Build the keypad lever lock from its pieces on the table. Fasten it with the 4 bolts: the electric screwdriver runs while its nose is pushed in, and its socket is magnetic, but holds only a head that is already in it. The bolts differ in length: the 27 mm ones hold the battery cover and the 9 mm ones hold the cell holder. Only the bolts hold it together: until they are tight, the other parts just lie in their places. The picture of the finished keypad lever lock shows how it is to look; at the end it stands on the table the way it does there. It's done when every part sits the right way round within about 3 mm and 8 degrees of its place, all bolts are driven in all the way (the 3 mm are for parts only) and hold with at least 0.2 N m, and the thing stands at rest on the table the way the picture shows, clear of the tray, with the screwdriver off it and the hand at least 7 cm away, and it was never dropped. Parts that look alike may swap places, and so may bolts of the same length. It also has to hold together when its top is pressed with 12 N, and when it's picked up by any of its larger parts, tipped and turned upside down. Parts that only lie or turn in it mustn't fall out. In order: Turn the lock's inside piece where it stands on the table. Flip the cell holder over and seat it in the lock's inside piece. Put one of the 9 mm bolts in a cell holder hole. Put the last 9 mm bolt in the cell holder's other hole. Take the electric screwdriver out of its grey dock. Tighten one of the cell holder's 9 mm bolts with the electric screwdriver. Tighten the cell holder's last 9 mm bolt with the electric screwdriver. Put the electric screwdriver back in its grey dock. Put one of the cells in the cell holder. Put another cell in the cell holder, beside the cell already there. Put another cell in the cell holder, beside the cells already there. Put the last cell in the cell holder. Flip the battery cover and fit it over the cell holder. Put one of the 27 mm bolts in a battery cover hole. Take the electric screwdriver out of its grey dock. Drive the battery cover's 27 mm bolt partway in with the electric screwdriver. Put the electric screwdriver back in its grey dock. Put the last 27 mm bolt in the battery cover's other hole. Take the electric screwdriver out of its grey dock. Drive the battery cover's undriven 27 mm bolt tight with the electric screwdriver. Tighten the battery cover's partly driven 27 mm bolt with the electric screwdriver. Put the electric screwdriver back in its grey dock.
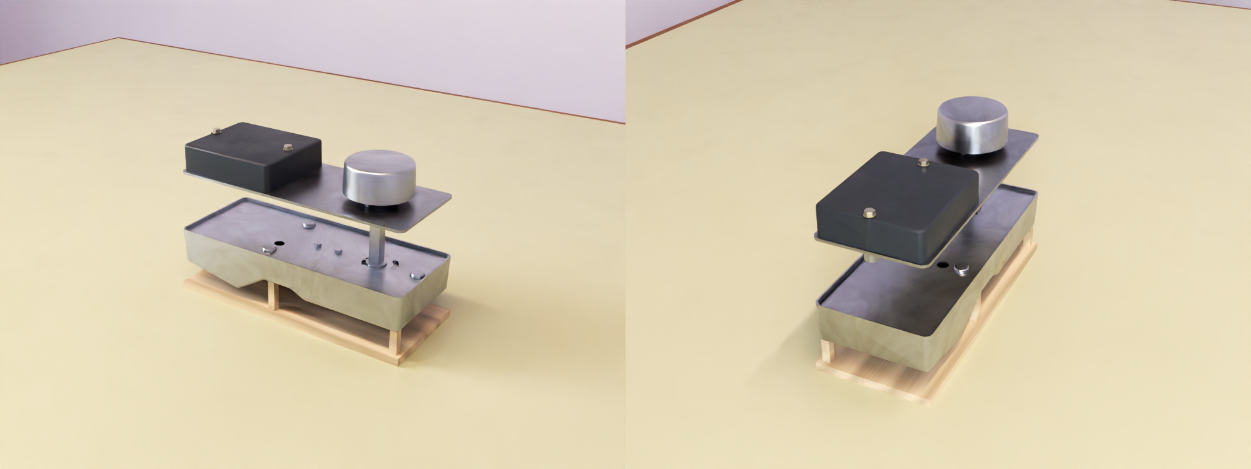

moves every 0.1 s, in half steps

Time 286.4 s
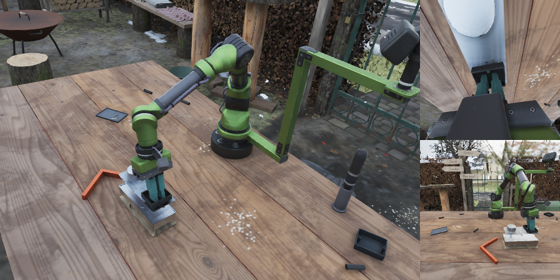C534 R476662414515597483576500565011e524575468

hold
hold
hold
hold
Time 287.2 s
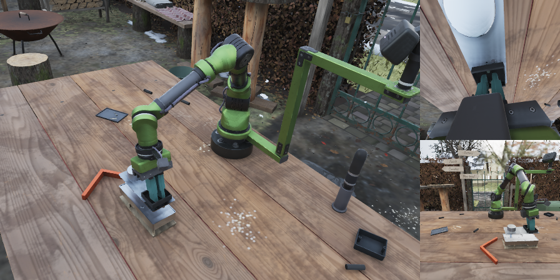C534 R476662414515597483576500565011e524575468

hold
hold
hold
hold
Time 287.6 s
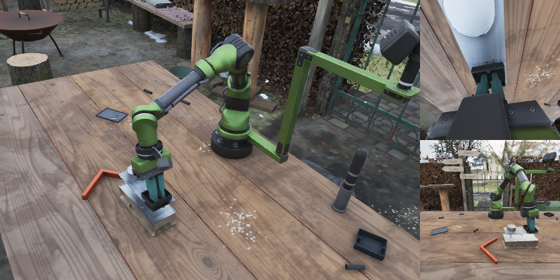C534 R476662414515597483576500565011e524575468

hold
hold
hold
hold
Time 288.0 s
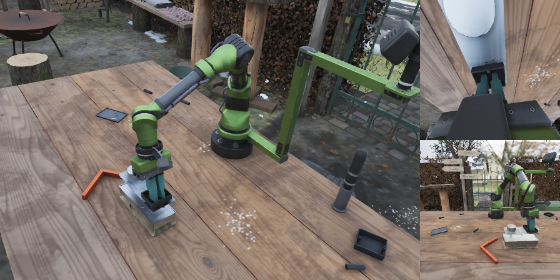C534 R476662414515597483576500565011e524575468

hold
hold
hold
hold
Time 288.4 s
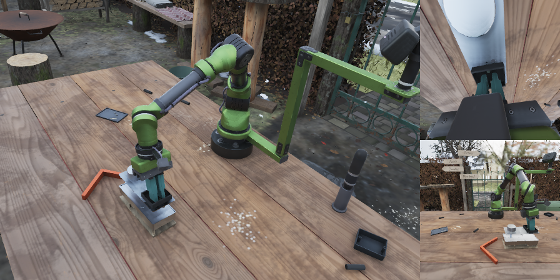C534 R476662414515597483576500565011e524575468

hold
hold
hold
hold
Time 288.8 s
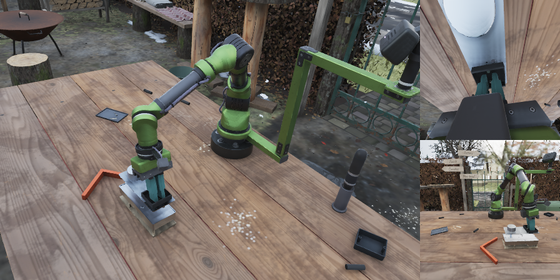C534 R476662414515597483576500565011e524575468

hold
hold
hold
hold
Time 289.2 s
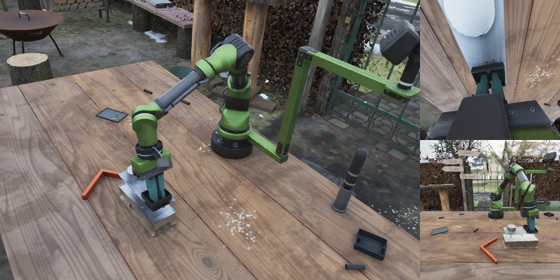C534 R476662414515597483576500565011e524575468

hold
hold
hold
hold
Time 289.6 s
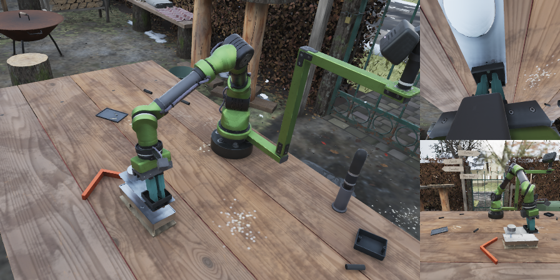C534 R476662414515597483576500565011e524575468

hold
hold
hold
hold
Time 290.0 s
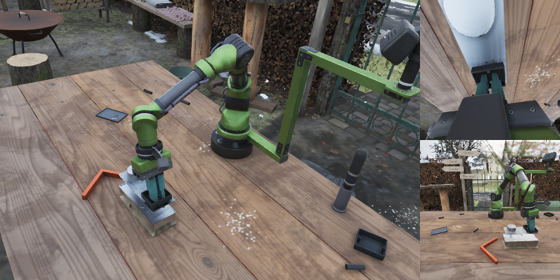C534 R476662414515597483576500565011e524575468

hold
hold
hold
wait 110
R502504501
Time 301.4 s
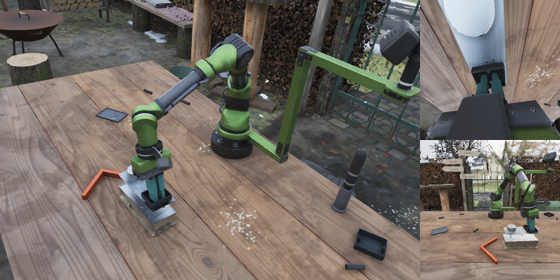C534 R476662414515597483576500565011e524575468

R502490499
R502470499500498500503
R512450499500494500500
R531444498500490500514
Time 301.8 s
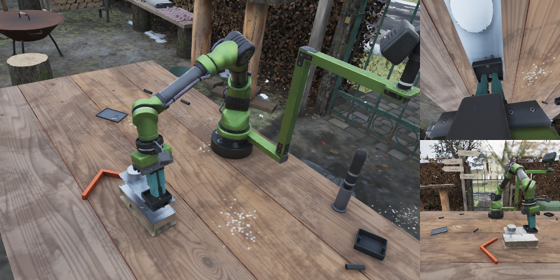C534 R478656414515597483574500567011e525572470

R560454492500480500500
R586470487499470498517
R600480487499464498500
R603484489499464498511e522482529
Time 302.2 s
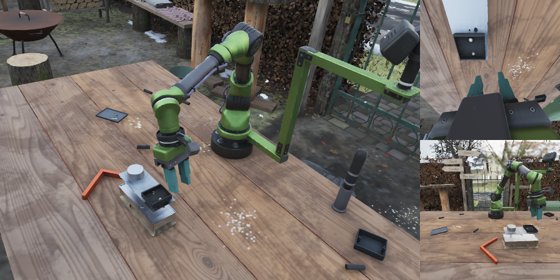C534 R495648412519597486559500581036e531568477

R603484489499462498500e508482531
R601482489500462500508
R601484491500464500500e506490521
R602486495501464498506
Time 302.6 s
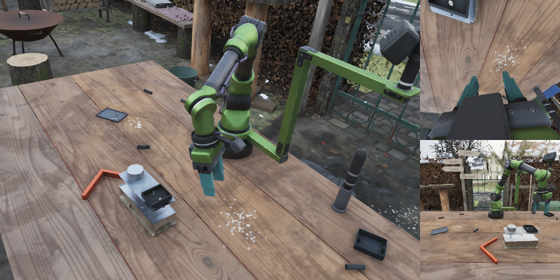C534 R517645410522597492534500594055e534564482

R599488498501466498500e506494513
R600490502499464498505
R597492507499464498500e506496509
R598496509499466498503
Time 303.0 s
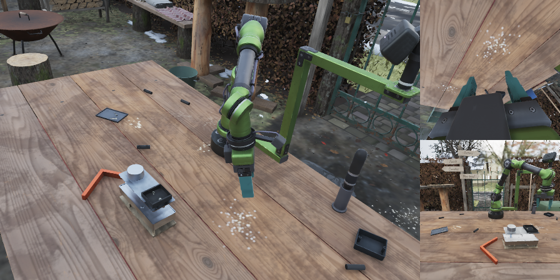C534 R539643410525597498508500600066e535563485

R592498512500468500500e505498503
R589500515500468500500
R555500510499480498500e491502496
R522500504e476502496
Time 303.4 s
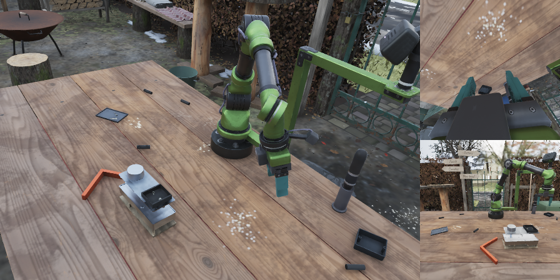C534 R556642413525597503486500599069e536563485

Re470502496
Re470504496
R498500499500500500500e469504494
Re469506494
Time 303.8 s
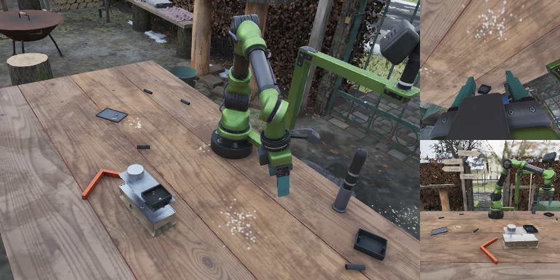C534 R556642413525597503486500599069e529564484

R500500500e467508494
Re467508492
Re465510493
Re464512491
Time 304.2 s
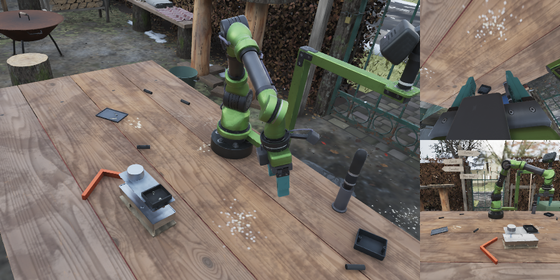C534 R557642413525597503486500599069e522565483

Re462514490
Re459518488
Re459520486
Re459522486
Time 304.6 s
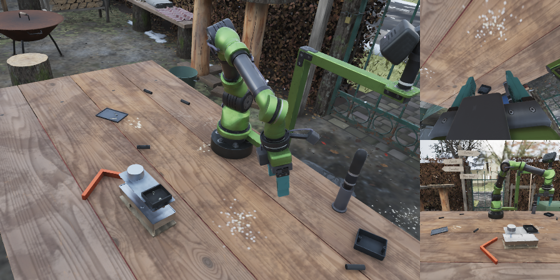C534 R556642413525597503486500599069e513569481

Re456526485
Re456530483
Re457534481
Re459538480
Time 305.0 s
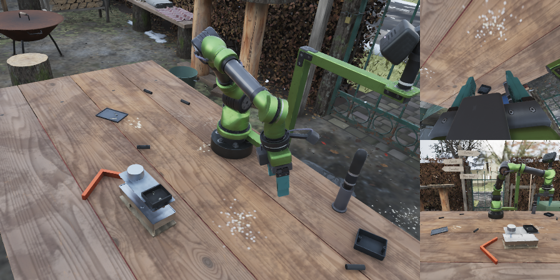C534 R556642413525597503486500599069e504575478

Re461540478
Re463544477
Re465546477
R514502505502494499500e478542473
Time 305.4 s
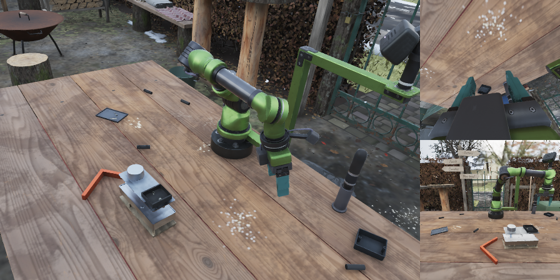C534 R556642413525597503486500599069e495584473

R549504512502482499500
R578504520500472500500e534510464
R587504524500468500500
R588506526499468498500
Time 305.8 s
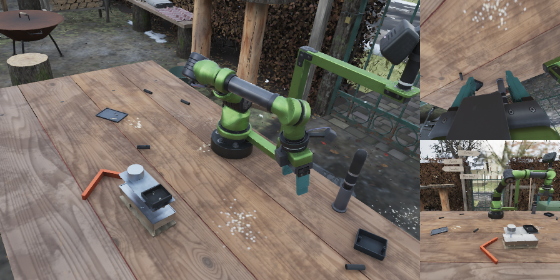C534 R570643417524597509469499595069e500588465

R587506524499468498500e550508463
R587506524500470500500
R585506524500472500500
R580506526500476500500e557508472
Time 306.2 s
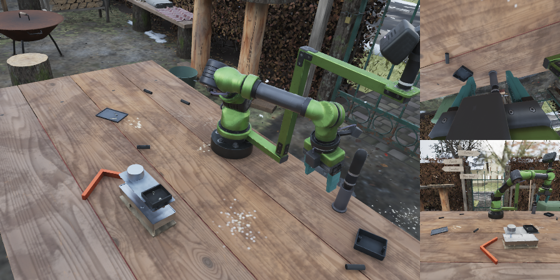C534 R590644422521597514448499585069e513589458

R570508529499482502500
R562510531497488503500
R557510532495494504500e541500491
R551510534493498506500
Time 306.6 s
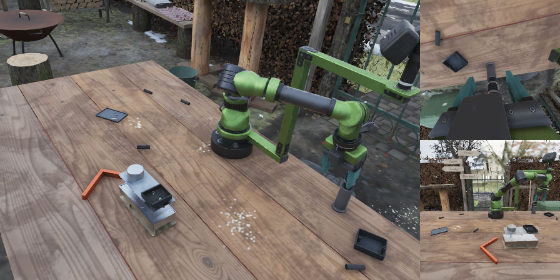C534 R604646429517598514439499580069e524589454

R546510533494500508500
R541508528494500508500
R534506526492500510500
R531504523491500511500e541492505
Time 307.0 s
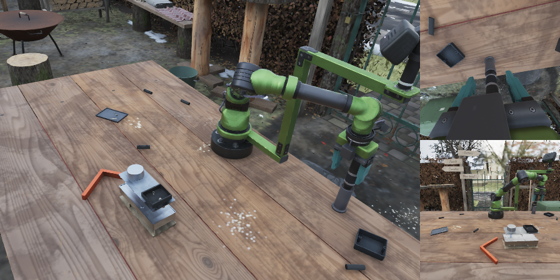C534 R613648436510599509439499579069e533587455

R528502519491500511500
R524500518491500511500
R521500517492500510500e536496505
R518500514494502508500
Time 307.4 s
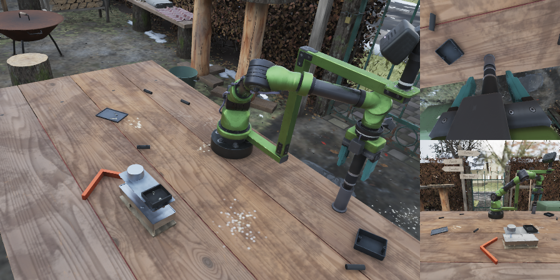C534 R618649440502600502439500579069e542586456

R510500508
hold
hold
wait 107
R500502500500500500488
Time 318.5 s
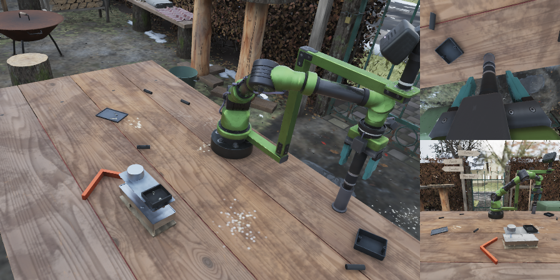C534 R620649441500600500440500580069e544585457

R501504498
R503508497501498502477
R503508497
R501506498498500501500
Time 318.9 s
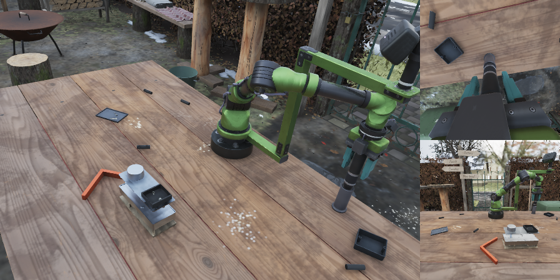C534 R620650440500600501439499579046e545586456

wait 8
R500500500500500500460
R500500500500500500460
R500500500500500500460
hold
hold
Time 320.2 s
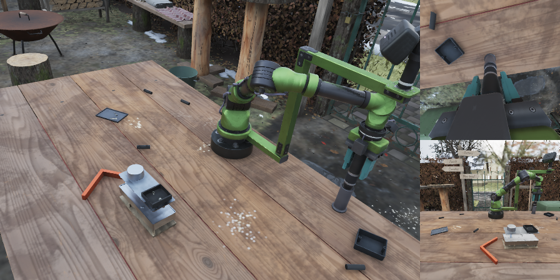C534 R620650440500600500439500579046e545586456

hold
R500500500500500500460
R502500499500500500490
R502500499500500500490
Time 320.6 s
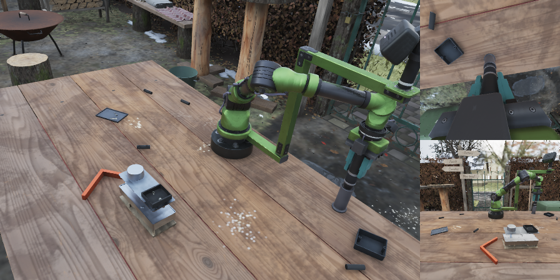C534 R620650440499600500439499579033e545586456

R500500500499500498490
hold
hold
R502500499
hold
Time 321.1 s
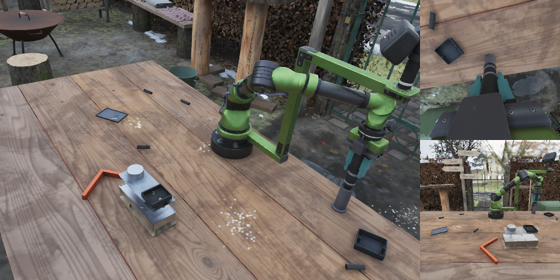C534 R620650440500600500439500580033e544586456

hold
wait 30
R499498498
R499490498503500495500e488506493
R497484497506500492500
